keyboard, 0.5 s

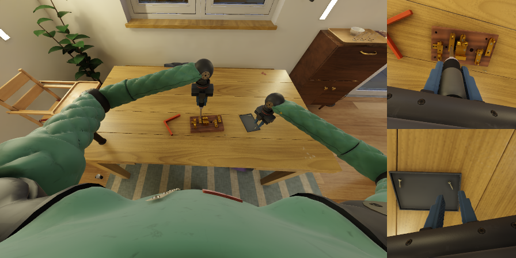R 425 703 488, 1 100 1, 45 0 -89, 25. L 44 549 527, 0 100 0, 100 0 -4, 31. Camera 762, 0 84 54, 100 0 0

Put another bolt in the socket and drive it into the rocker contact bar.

R> d2 f15 w2 k1 e3 L> x10
